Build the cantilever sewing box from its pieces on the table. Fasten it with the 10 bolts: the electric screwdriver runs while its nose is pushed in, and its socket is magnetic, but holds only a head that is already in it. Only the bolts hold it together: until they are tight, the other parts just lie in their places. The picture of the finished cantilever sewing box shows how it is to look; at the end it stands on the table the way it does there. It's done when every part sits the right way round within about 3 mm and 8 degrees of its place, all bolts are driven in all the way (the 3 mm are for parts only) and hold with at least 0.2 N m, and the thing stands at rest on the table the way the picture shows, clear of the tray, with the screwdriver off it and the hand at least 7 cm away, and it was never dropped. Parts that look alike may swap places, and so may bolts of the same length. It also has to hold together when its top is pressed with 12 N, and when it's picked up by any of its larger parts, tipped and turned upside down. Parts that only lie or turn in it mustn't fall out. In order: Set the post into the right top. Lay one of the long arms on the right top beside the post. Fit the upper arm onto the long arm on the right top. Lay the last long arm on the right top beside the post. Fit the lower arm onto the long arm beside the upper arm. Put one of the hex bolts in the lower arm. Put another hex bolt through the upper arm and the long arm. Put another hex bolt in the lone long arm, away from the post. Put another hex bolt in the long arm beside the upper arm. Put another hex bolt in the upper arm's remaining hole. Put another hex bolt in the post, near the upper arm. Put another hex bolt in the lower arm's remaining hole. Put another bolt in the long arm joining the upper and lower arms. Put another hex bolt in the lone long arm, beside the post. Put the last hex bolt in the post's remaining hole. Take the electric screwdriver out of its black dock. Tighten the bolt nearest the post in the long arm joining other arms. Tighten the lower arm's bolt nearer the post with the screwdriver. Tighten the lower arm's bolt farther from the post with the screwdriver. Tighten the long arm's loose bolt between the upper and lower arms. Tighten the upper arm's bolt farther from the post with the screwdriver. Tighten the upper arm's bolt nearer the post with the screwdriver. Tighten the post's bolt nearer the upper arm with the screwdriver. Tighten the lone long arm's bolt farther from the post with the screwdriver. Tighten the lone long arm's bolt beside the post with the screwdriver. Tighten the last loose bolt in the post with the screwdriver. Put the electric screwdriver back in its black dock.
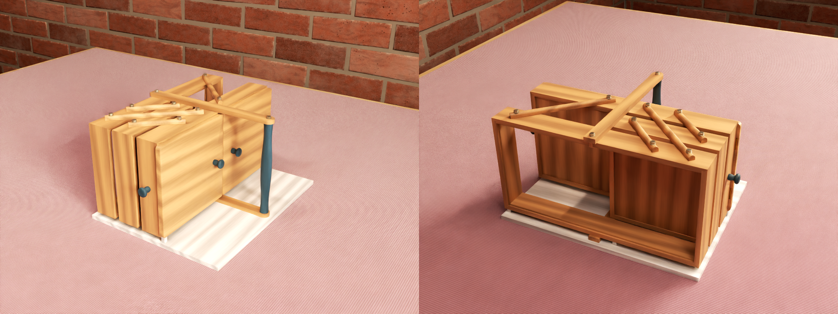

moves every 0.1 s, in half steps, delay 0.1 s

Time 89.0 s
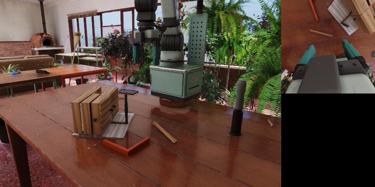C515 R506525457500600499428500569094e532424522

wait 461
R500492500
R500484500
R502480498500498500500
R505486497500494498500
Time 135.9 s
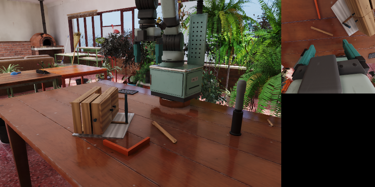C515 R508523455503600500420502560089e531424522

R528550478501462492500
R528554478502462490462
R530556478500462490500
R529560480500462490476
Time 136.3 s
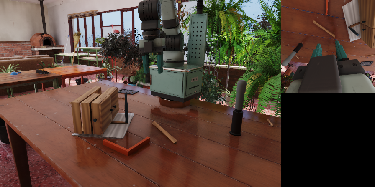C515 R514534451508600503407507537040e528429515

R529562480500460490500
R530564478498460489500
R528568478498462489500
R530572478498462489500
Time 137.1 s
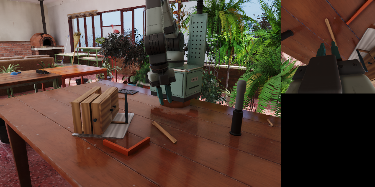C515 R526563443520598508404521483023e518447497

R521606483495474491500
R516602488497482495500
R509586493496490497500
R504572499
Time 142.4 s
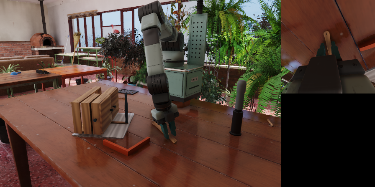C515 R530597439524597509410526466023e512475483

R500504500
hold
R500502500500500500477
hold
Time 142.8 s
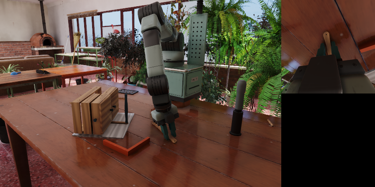C515 R530598439524597509410526466023e512476483

hold
hold
hold
hold
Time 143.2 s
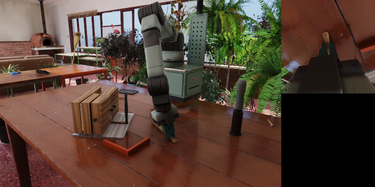C515 R530598440524597509410526466014e512476483

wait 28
R500494500
R500484500
R500464500
R500440500
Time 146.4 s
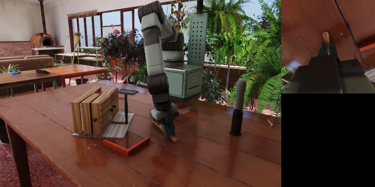C515 R530596439524597509410526466014e512475483

R498416500500498500500
R493400503500496500500
R484394512498492502500
R472394520496486501500
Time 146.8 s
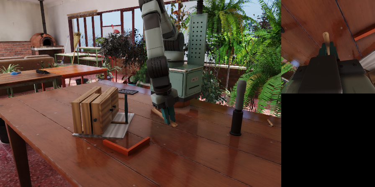C515 R529578440524597509410525464014e513463489

R459404530493478503500
R443418537491470505500
R434432546489464504500
R429450549489462504500
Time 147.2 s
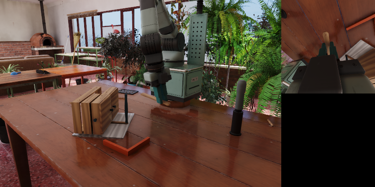C515 R520559446520598506417520447014e511448501

R430466547491464507500
R428476547491462507500
R428484547491462507500
R428490547491462507500
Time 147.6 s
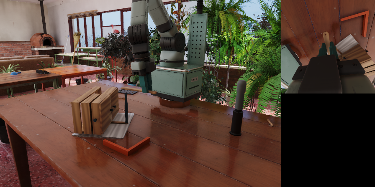C515 R507553455515599504431513429014e506440513

R430494547492462509500
R428498547492462509500
R428502547492462509500
R428506545492464509500
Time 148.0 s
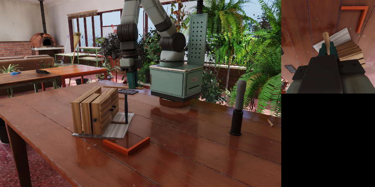C515 R490552466508600501456504410014e501438522

R432510546494464509500
R439512539495468507500
R450518532497474508500
R466524523497482506500
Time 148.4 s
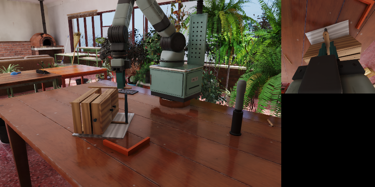C515 R477554474503600498478498402014e495438530

R479528515499488504500
R491524505
R496516499
hold
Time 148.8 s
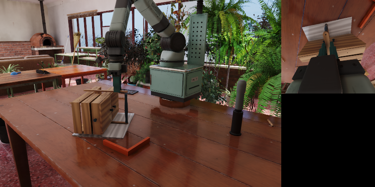C515 R473559477500600497486498401014e492440531

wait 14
R502502500
R502504502500500498500
hold
R498504500
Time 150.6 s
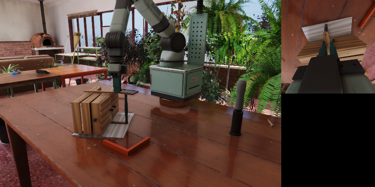C515 R473559477501600497485498401014e491441530

hold
R500502498
R500502498
R501502496
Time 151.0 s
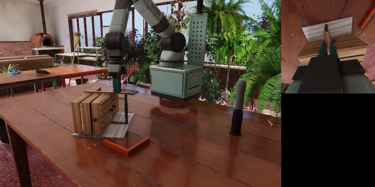C515 R473560477501600498485498401014e491441530

hold
hold
R500502500500498500500
R500502502
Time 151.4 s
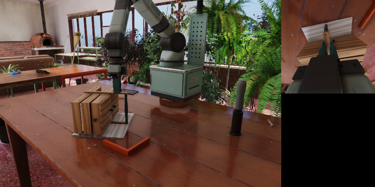C515 R473560476501600498485498401014e491441530

hold
hold
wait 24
R500504500
R500506500
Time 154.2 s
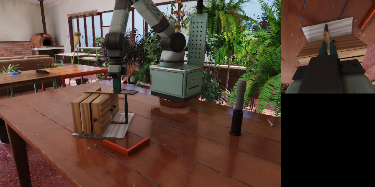C515 R473560477501600498486498401014e491441530

hold
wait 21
R500500500500500500515
hold
hold
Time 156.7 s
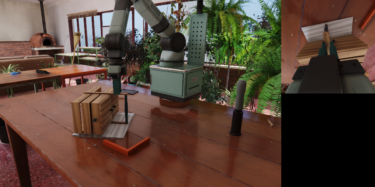C515 R473561476501600498486498401014e490442529

hold
hold
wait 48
R500492500
R500482500
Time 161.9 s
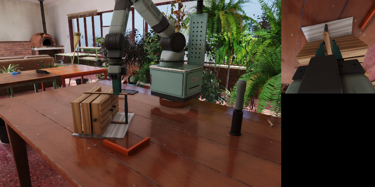C515 R473561476501600498486498401029e490442529

R496462501
R489446502500502500500
R468448509502504500500
R443462517502506500500
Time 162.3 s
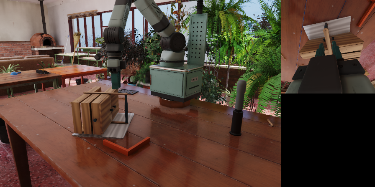C515 R472553477501600498485498401029e492439532

R420484530500510498500
R409500538500512498503
R401512547500512500500
R405518551500512500497
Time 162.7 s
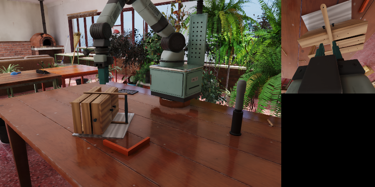C515 R455550483502600498478499402029e488440538

R408522556502512500500
R412526559502512502492
R415530563500512502500
R420530568500514500500
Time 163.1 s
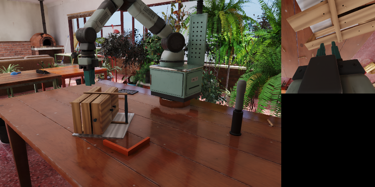C515 R436554494501600499470499405024e480447543

R423532573500514500500
R427534575502512502500
R433536578502512502500
R436538581500512500503
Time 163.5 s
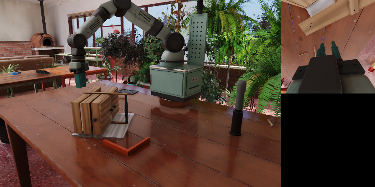C515 R421561509501600499462500408024e473454550

R440540585500514500500
R446542584500512502500
R452546585502512502495
R458550586502514500500
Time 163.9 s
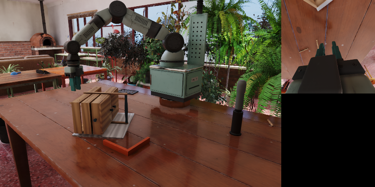C515 R409569526501600499454500411027e467463558

R464556587500514500500
R468560588500514502500
R477562579500512502500
R482568572502510500500
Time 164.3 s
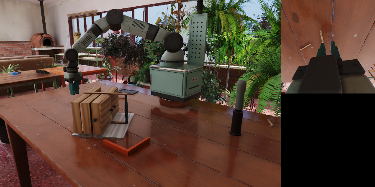C515 R401581544500600500445500416022e463473566

R490566547500506500500
R496558524500504500500
R498544510
R500528502
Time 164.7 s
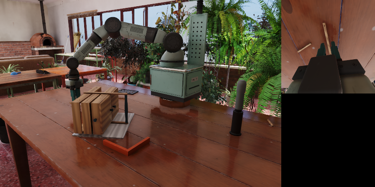C515 R399594553501600500442500419022e460483571

R500512500
hold
hold
hold
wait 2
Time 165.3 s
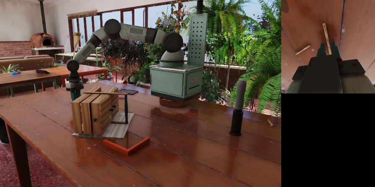C515 R399596553501600500442500419022e459486570

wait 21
R500502500
R500504500
R500508500
R500510500
R500510500
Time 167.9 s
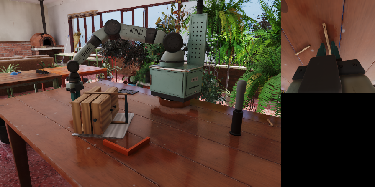C515 R399597553501600500442500419022e459486570

R500508500
R500506500
R500506500
hold
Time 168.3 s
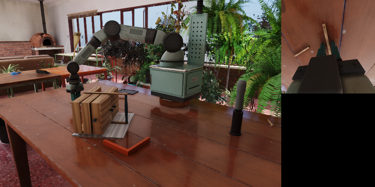C515 R399599553501600500442500419022e459488570

hold
R500500500500500502478
hold
R500500500500500500500
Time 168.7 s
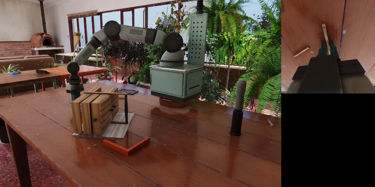C515 R399599553500600500442500419010e459488570

hold
hold
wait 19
R500492500
R500482500
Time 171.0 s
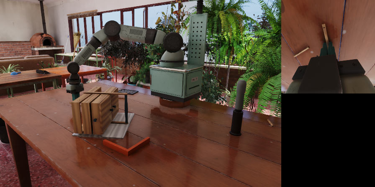C515 R399599553500600500442500419007e459488570

R499462494500498500500
R498442486500494500500
R496428465500486500500
R495426441500478500500
